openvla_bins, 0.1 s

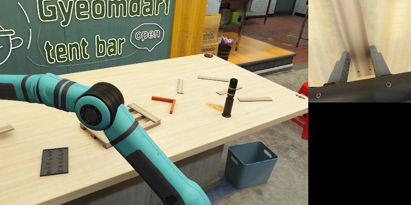R -702 136 1092, -7 88 46, 68 38 -62, 37. Base. Camera 725, 7 -88 -47

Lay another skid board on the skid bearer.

140 121 130 127 137 133 52 128 128 128
